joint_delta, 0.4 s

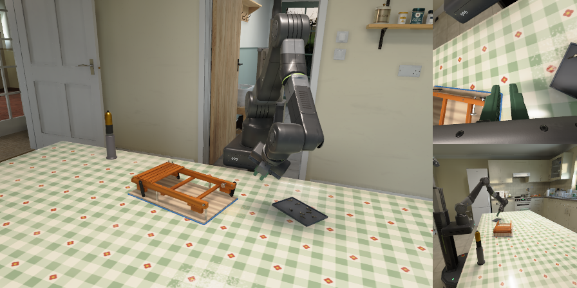R joints -25 54 76 -5 90 38, 475 102 108, -56 -36 -75, 5 88 -46, 13. Torso joints 432. Base. Camera 1383 274 504, -90 -32 -31, -34 94 3

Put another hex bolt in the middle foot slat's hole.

R467553419536570360500 B500500500
